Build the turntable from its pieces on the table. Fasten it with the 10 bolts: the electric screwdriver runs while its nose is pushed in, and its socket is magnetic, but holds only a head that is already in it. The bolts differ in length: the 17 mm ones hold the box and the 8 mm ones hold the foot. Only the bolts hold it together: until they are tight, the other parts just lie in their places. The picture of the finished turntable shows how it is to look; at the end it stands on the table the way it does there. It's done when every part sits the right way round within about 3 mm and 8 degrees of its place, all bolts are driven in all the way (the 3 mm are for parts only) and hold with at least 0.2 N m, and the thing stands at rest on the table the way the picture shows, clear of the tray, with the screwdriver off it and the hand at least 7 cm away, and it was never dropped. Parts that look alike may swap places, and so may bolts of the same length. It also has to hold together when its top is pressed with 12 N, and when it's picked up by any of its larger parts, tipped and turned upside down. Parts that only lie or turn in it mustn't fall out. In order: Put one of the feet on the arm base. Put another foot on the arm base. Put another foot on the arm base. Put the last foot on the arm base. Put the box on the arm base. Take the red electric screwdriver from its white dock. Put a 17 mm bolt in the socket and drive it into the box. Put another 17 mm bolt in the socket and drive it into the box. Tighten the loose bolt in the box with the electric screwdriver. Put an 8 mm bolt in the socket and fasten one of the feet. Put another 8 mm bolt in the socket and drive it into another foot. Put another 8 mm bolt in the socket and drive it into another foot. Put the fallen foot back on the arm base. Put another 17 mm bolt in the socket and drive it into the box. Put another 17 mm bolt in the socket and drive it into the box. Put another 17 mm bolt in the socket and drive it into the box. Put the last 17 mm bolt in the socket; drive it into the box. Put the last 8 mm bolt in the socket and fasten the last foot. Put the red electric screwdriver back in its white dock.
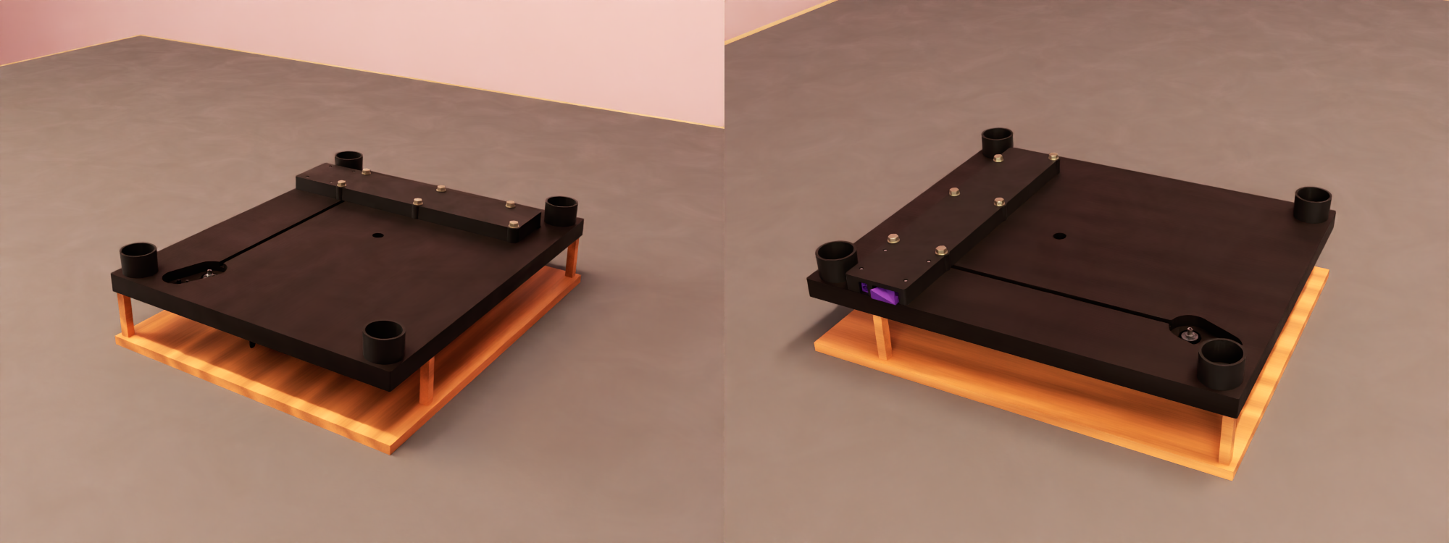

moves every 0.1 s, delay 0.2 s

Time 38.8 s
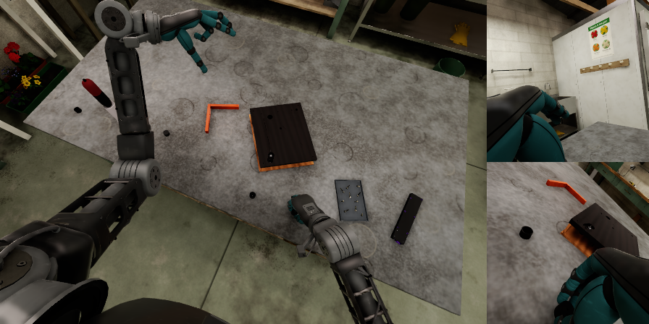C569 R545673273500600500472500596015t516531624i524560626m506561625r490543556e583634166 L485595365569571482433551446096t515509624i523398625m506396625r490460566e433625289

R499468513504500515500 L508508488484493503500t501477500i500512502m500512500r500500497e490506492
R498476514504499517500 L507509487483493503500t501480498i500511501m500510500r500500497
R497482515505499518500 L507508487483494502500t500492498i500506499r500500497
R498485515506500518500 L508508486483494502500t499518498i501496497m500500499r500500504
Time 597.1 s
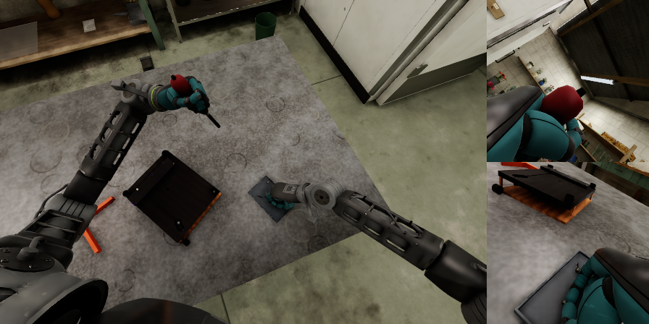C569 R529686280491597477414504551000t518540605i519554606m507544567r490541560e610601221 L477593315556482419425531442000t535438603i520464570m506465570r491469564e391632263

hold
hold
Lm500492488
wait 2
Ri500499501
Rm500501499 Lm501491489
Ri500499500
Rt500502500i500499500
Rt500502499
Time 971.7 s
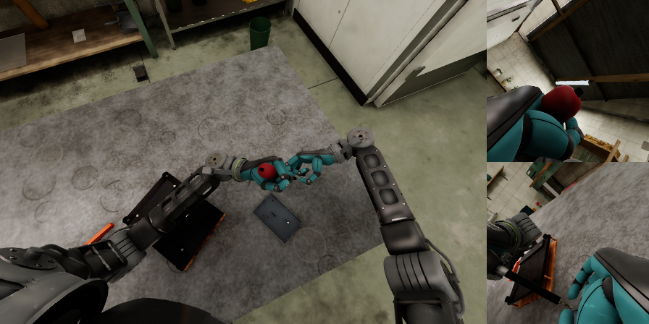C569 R540651292447524418425533558007t518532606i518563607m506543574r490540566e588614230 L524609272552479417435553446000t535436603i520461567m505462567r491465561e419645240

R492499511505503499500e500497503 L486495501500498503500r499492494
R477502508508505497500 L478500503499497505500
R463504504509506496500 L468501504498496506500
R453504504510507496500 L460501504498495507500e458488487
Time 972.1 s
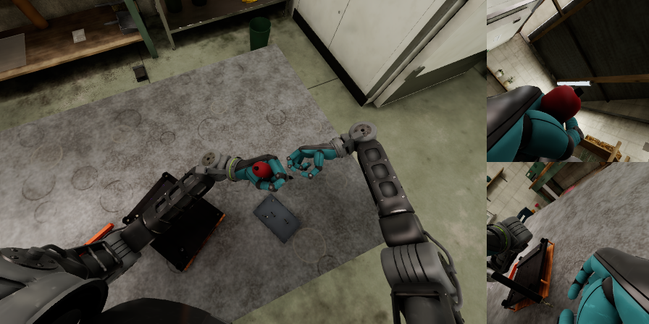C569 R540650297446527420427531560007t518532606i518563607m506543574r490540566e586612234 L520606272554480418435551444000t535436603i520461567m505462567r491465561e414644239

R449505504510507496500 L456501506497494508500
R449505504509506496500 L457502507497494508500
R449504503509506496500 L459503505497495508500
R449503501510507496500e494508496 L460503504497495508500
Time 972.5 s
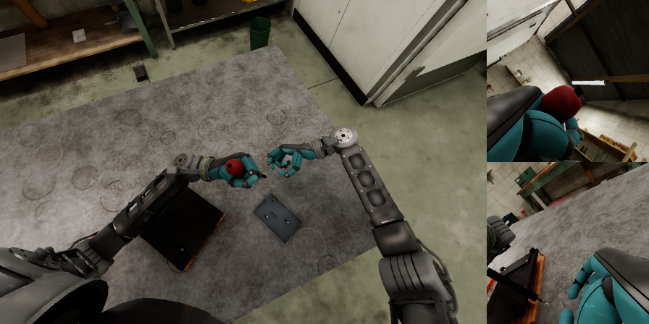C569 R522652299442541430434527571007t518532606i518563607m506543574r490540566e586617229 L505607275562483424434542437000t535436603i520461567m505462567r490465561e398639233

R450501500510507495500 L460502504497495508500
R451499499509507495500 L459502504496495508500m501494491
R450499499508506495500 L458502504496495508500e472474477
R448500498508506494500 L458502504496495507500
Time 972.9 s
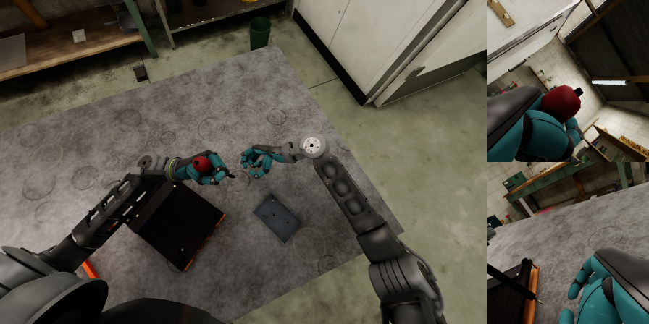C569 R500654300439554442443520579007t518532606i518563607m506543574r490540566e583621228 L488608277570487430436530430000t535436603i520461567m505462567r490465561e383630224

R449499496508507494500 L458501505496494507500
R450497495509507494500 L458501506496494507500e484475477
R450497494509506493500 L459503507496495507500e491481478
R449496494508506493500 L459505509496495507500m500493491e504493477
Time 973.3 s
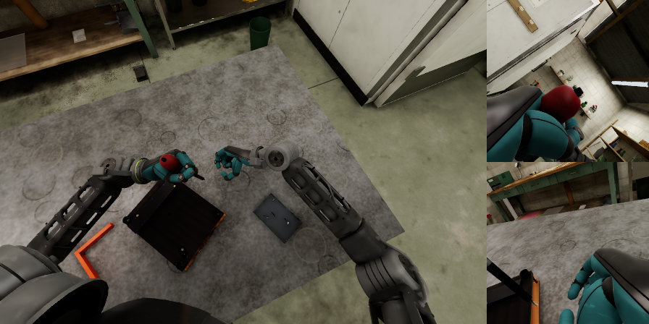C569 R478654300439566455452515587007t518532606i518563607m506543574r490540566e577622230 L470609279577491437439518423000t535436603i520461567m506462567r490465561e373619214

R450497493508507493500 L460505509495494507500e513503477
R455502492507507493500 L465507507496495507500e516508481
R467508491507506493500 L475512503497497505500e515509488
R481511493507506492500 L485514502
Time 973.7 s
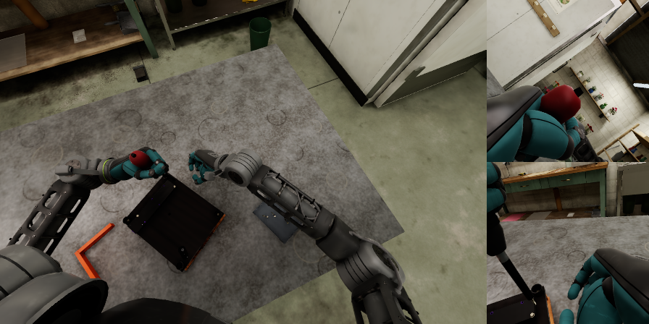C569 R457654298443576469462508592007t518532606i518563607m506543574r490540566e566623235 L453611283583495444445507417000t535436603i520461567m506462566r490465561e373615203

R493511494507506492500 L494514501500499501500
R498507496506506493500 L498511500
L499506500500500501500
hold
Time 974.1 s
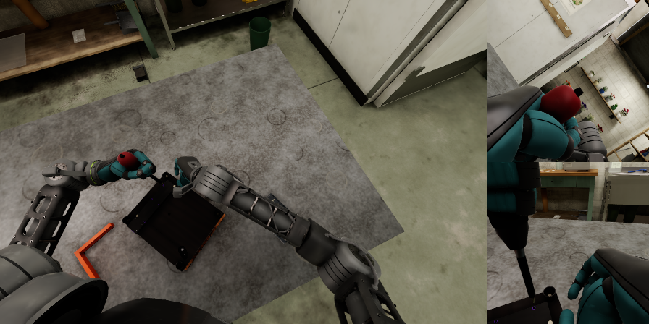C569 R447657295450585482471502596007t518532606i518563607m506543574r490540566e557626234 L445617284585497447447502415000t535436603i520461567m506462566r490465561e377617200

Lm500493492
hold
hold
Lr499493493
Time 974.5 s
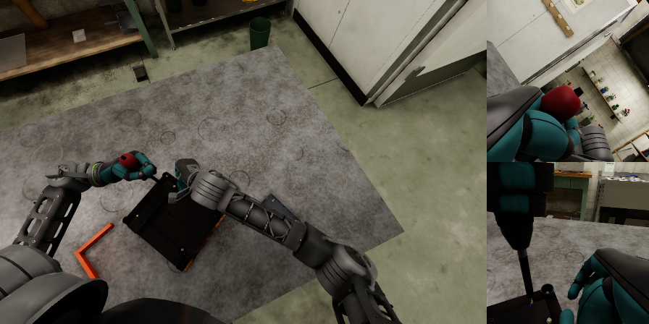C569 R447658295452587486474501596007t518532606i518563607m506543574r490540566e556627234 L445618284585497447447501415000t535436603i520461567m506462567r490465561e378618200

R500500500
hold
hold
Lr499492494
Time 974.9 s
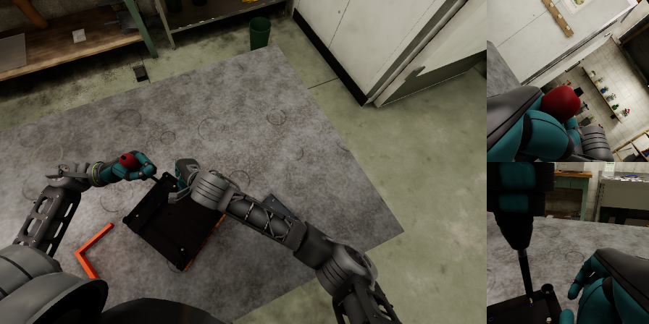C569 R447658295452587486474501596007t518532606i518563607m506543574r490540566e556627234 L445618284585497447447501415000t535436603i520461567m506462567r490465560e378618200

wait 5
Lr500492494
hold
hold
hold
hold
Lm499494491
hold
hold
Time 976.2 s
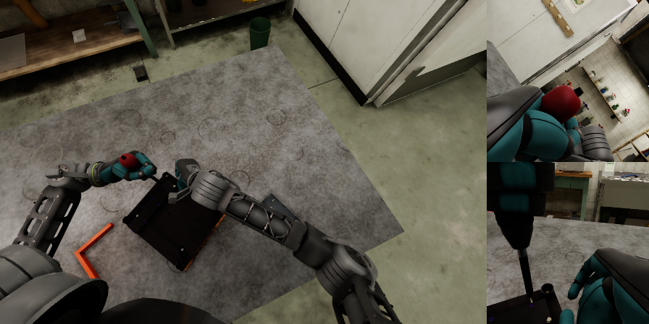C569 R447658295452587486474501596007t518532606i518563607m506543574r490540566e556627233 L445618284585497447447501415000t535436603i520461567m505462567r491465561e378618200

hold
hold
Lm500493492
hold
Lm501493492
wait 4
Lr499492494
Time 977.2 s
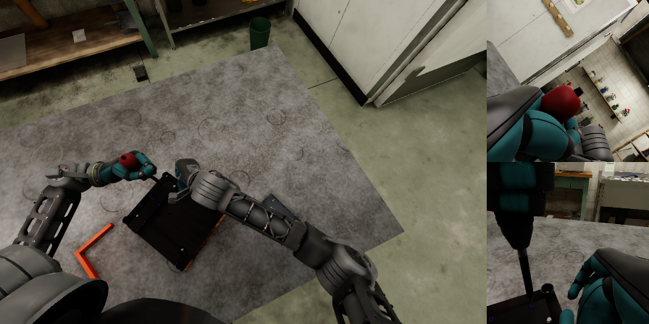C569 R447658295452587486474501596007t518532606i518563607m506543574r490540566e556627234 L445618284585497447447501415000t535436603i520461567m506462567r491465561e378618200

hold
hold
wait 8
L500500500
L499502500
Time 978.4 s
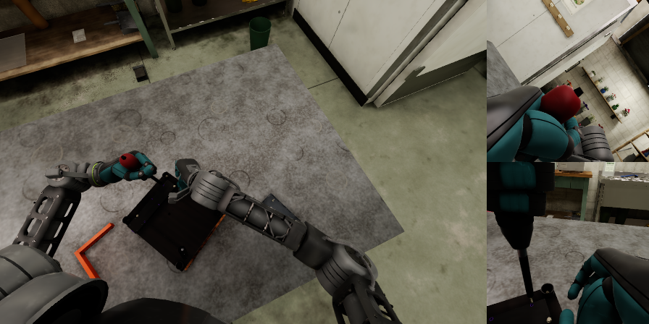C569 R447658295452587486474501596007t518532606i518563607m506543574r490540566e556627234 L445618284585497447447501415000t535436603i520461567m506462567r490465561e378618200

L499503500
L499503500
L500503501
hold
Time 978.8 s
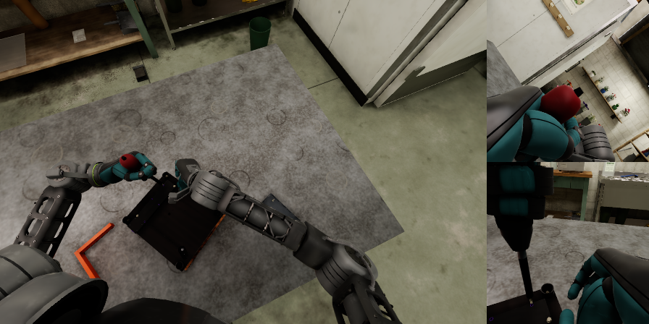C569 R447658295452587486474501596007t518532606i518563607m506543574r490540566e556627234 L445619284585497447447501415000t535436603i520461567m506462567r490465561e378618200

L501501500
L500501500
L500501500
L500501501r499492495
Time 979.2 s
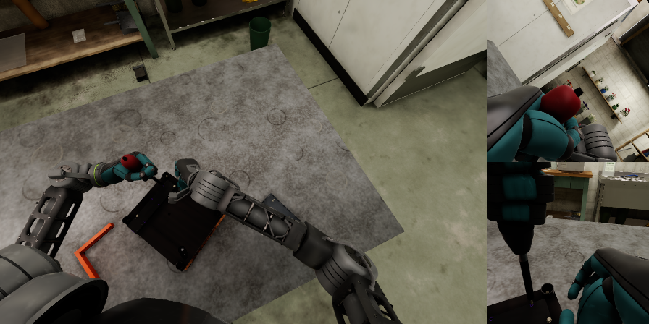C569 R447658295452587486474501596007t518532606i518563607m506543574r490540566e556627234 L445620284585497447447501415000t535436603i520461567m506462567r490465561e378618200

L500501501
L500501500m500494491
L500502500
L500503500
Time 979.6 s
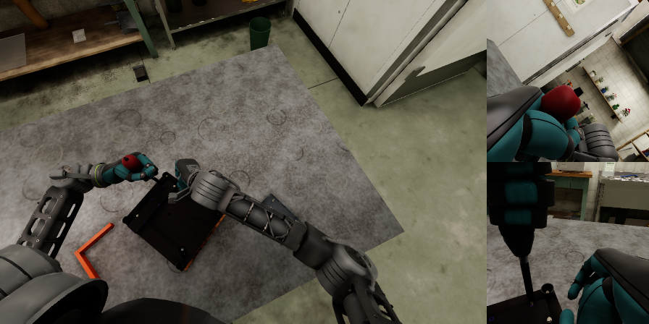C569 R447658295452587486474501596007t518532606i518563607m506543574r490540566e556627234 L445621284585497447447501415000t535436603i520461567m506462567r490465561e378618200

L499502501r499492494
L499502501
hold
L500501501
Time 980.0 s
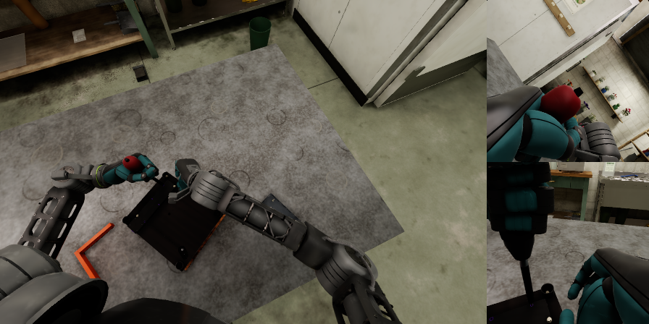C569 R447658294452587486474501596007t518532606i518563607m506543574r490540566e556627234 L445622284585497447447501415000t535436603i520461567m505462567r490465561e378618200

L500501501
L500501501r500492494
L500499500
L500499500
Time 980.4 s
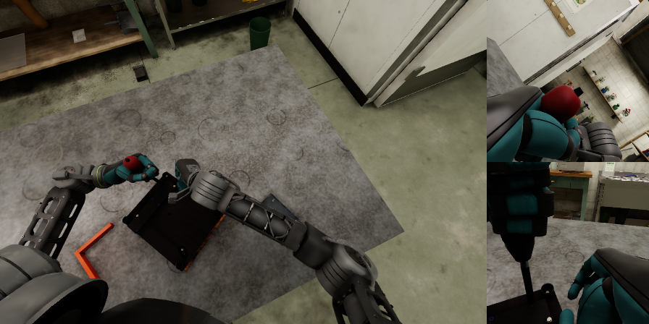C569 R447658295452587486474501596007t518532606i518563607m506543574r490540566e556627234 L445623284585497447447501415000t535436603i520461567m505462567r490465561e379619200

hold
hold
hold
Li502493489
hold
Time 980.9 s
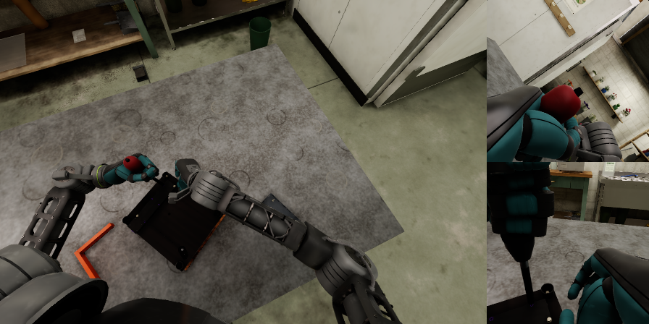C569 R447658294452587486474501596007t518532606i518563607m506543574r490540566e556627234 L445623284585497447447501415000t535436603i520461567m505462567r491465561e379619200

hold
Li501492490
hold
L500500501
L500501501
L500502500500500500500m500493492
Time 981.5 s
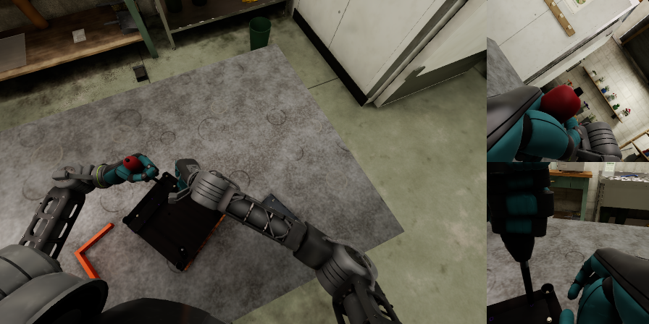C569 R447658294452587486474501596007t518532606i518563607m506543574r490540566e556627234 L445623284585497447447501415000t535436603i520462567m505462566r491465561e379619200

L500503499500500499500
L500504500
Lr499493494
L500503500500501499500
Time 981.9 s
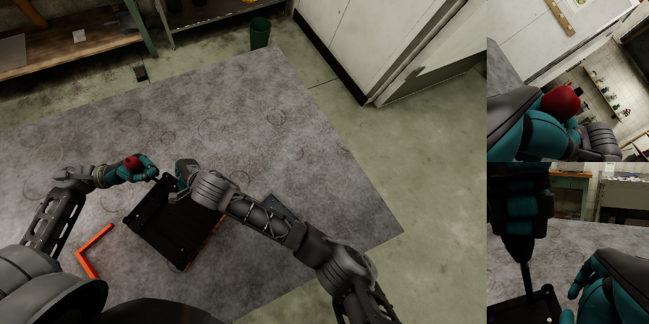C569 R447658295452587486474501596007t518532606i518563607m506543574r490540566e556627233 L445623284585497448448501415000t535436603i520462567m506462566r491465561e379619200

L500503500
L500503500
L500503500m499493492
hold
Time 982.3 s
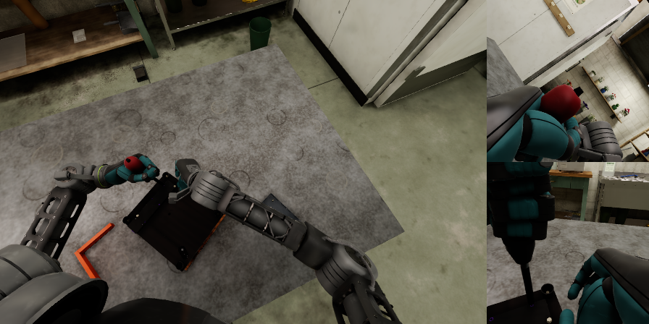C569 R447659295452587486474501596007t518532606i518563607m506543574r490540566e556627233 L445624284585497447447501415000t535436603i520462567m506462567r491465561e379619201

L500503500
Lr499492494
Lm500493492
hold
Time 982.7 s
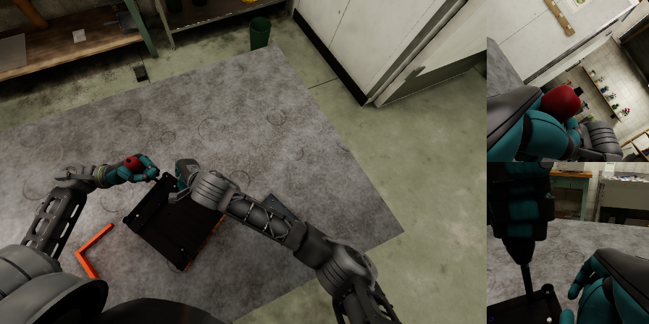C569 R447659295452587486474501596007t518532606i518563607m506543574r490540566e556627233 L445624284585497447447501415000t535436603i520462567m505462567r491465561e379619201

Li500492491
hold
hold
Lt500499499
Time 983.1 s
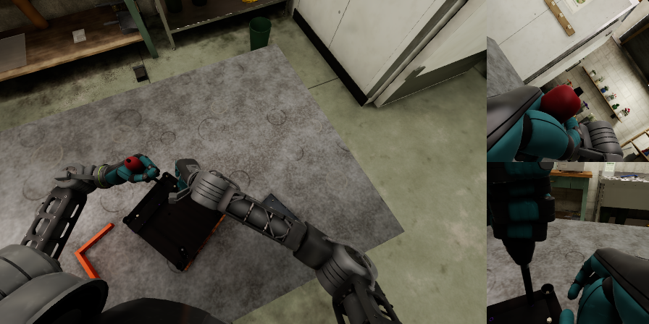C569 R447658295452587486474501596007t518532606i518563607m506543574r490540566e556627233 L445624284585497447447501415000t535436603i520461567m505462567r490465561e379619201

L500503500
hold
Li501492490
L500503500
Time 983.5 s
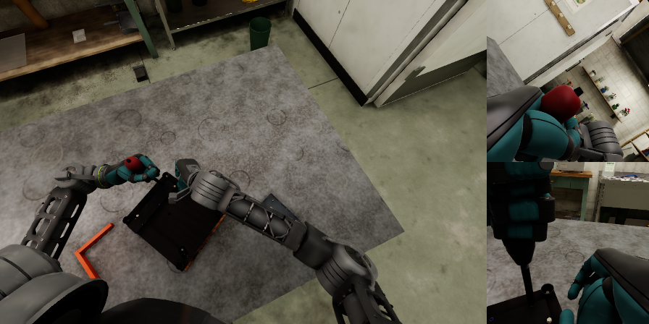C569 R447658295452587486474501596007t518532606i518563607m506543574r490540566e556627233 L445624284585497447447501415000t535436603i520461567m505462567r490465561e379619201

hold
hold
hold
Lm501493492
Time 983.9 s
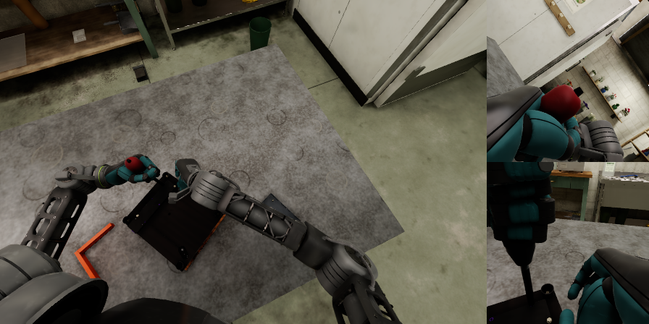C569 R447658295452587486474501596007t518532606i518563607m506543574r490540566e556627233 L445624284585497447447501415000t535436603i520461567m505462567r490465561e379619200

Li502492490
L500503500
hold
hold
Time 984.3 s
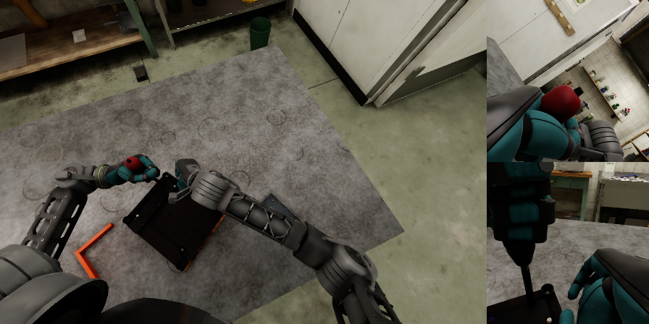C569 R447658295452587486474501596007t518532606i518563607m506543574r490540566e556627233 L445624284585497447447501415000t535436603i520461567m506462567r490465561e379619201

hold
L500503500m499494491
Li501492490
hold
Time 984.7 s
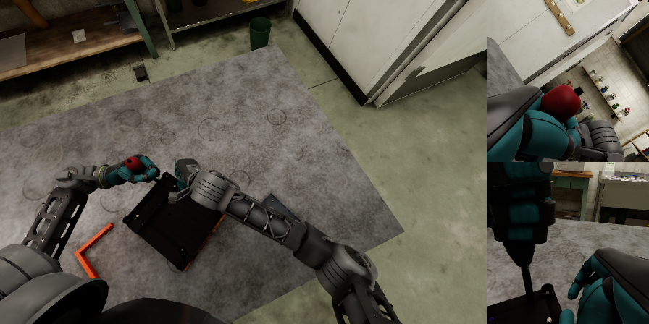C569 R447658295452587486474501596007t518532606i518563607m506543574r490540566e556627233 L445624284585497447447501415000t535436603i521461567m506462567r490465561e379619201

L499503500
hold
Li500492490
hold
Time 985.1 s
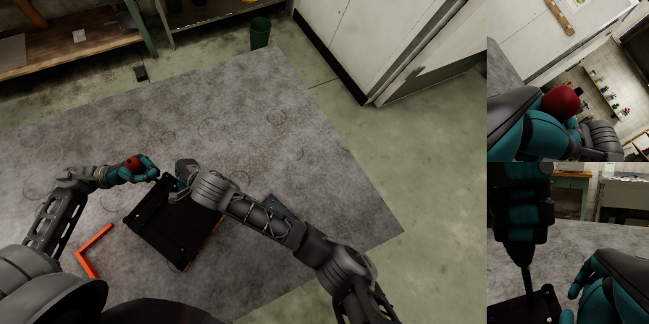C569 R447658295452587486474501596007t518532606i518563607m506543574r490540566e556627233 L445625284585497447447501415000t535436603i520461567m505462566r490465561e379619201

L500503500
L500504500
hold
Lm500493492
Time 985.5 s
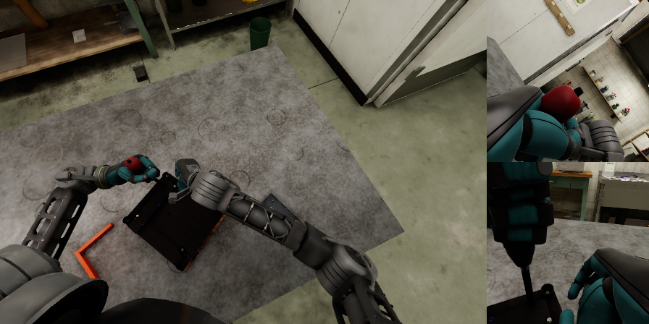C569 R447658295452587486474501596007t518532606i518563607m506543574r490540566e556627233 L445625284585497447447501415000t535436603i520461567m505462566r490465561e379619201

hold
hold
hold
L500503500i501492491
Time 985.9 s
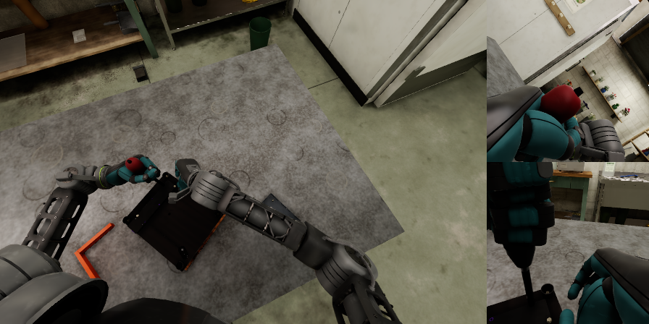C569 R447658295452587486474501596007t518532606i518563607m506543574r490540566e556627233 L445625284585497447447501415000t535436603i520461567m505462567r490465561e379619200

hold
hold
hold
hold
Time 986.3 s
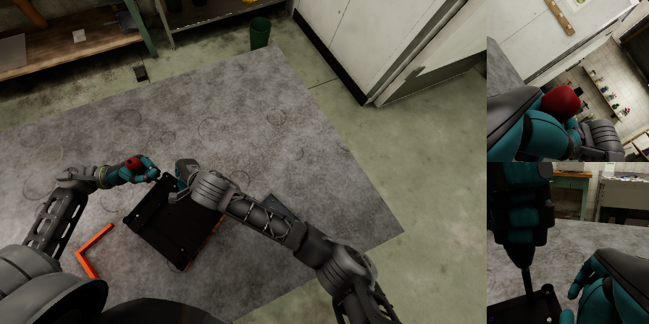C569 R447658295452587486474501596007t518532606i518563607m506543574r490540566e556627233 L445625284585497447447501415000t535436603i520461567m505462567r490465561e379619200

Li502492490
L499503500
Lm501493491
hold
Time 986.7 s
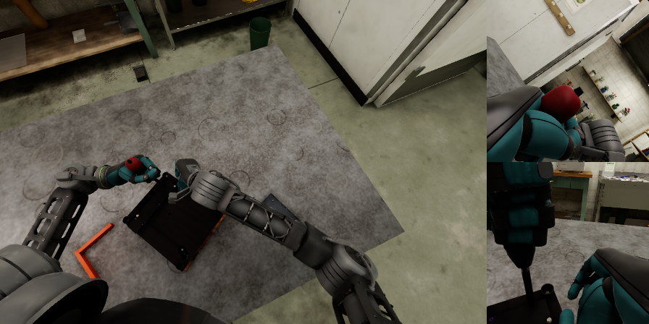C569 R447658295452587486474501596007t518532606i518563607m506543574r490540566e556627233 L445625284585497447447501415000t535436603i520461567m505462567r490465561e379619200

hold
L500503501
L500503501499500499500i501492490
L500503500m500493491
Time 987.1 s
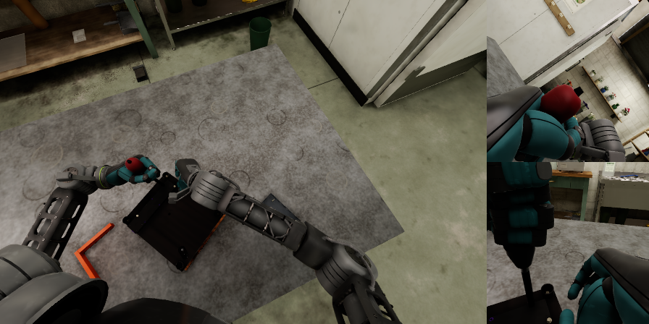C569 R447658295452587486474501596007t518532606i518563607m506543574r490540566e556627233 L445625284585497447447501415000t535436603i521461567m506462567r490465561e379619201

L500503498i500492490m499494491r499492494
hold
hold
hold
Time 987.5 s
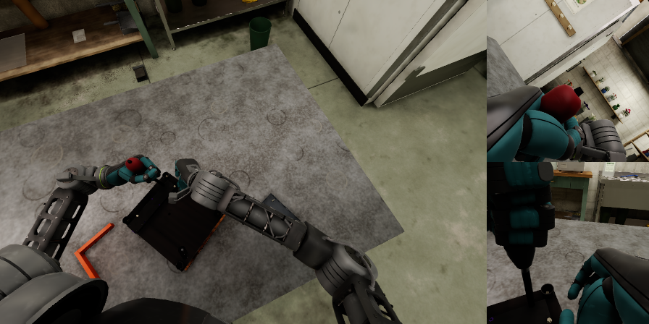C569 R447658295452587486474501596007t518532606i518563607m506543574r490540566e556627233 L445625284585497447447501415000t535436603i520461567m506462567r490465561e379619200

hold
L499503500t499498499
hold
Lt499498498i501492490
Lt499499499
hold
hold
hold
Lr499493493
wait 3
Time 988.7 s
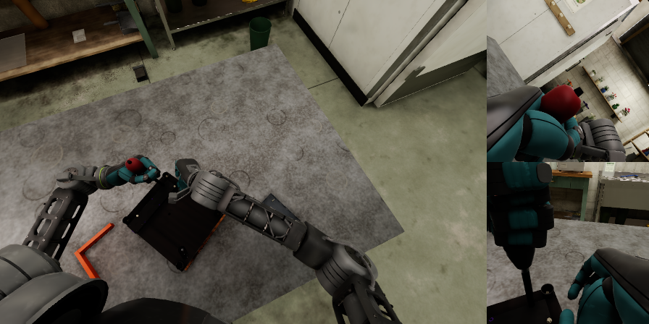C569 R447658295452587486474501596007t518532606i518563607m506543574r490540566e556627233 L445625284585497447447501415000t535436602i520461567m505462567r490465561e379619200

hold
Lm501494491r500492494
Li502492490
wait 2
L500501500500498499500
L501498500500497500500m500494491
L501494500500496501500i501492490
L500491502
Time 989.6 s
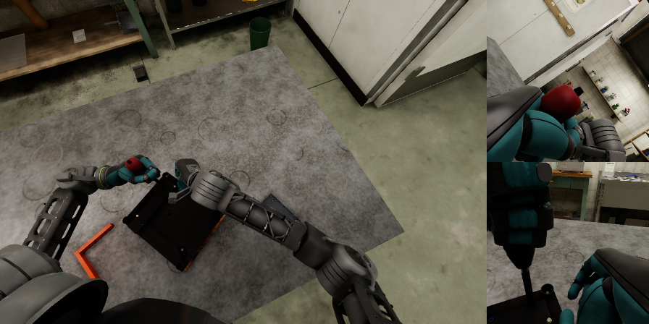C569 R447658295452587486474501596007t518532606i518563607m506543574r490540566e556627233 L445625284585497448448502415000t535436602i521461567m506462567r491465561e380620200

L500491502500498500500m499493491
Li501492490r499492494
hold
hold
